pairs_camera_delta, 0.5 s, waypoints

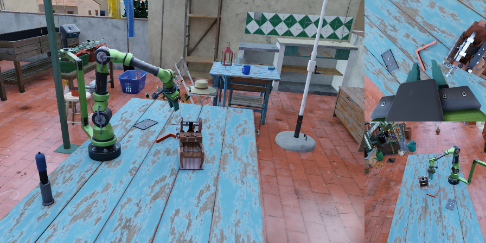R -43 -80 1597, 15 65 75, 61 53 -58, 30. Camera 811, 4 -92 -40

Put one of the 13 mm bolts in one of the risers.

position x=-72 y=-29 z=+144 rotation rx=-6.0 ry=+2.7 rz=+34.6
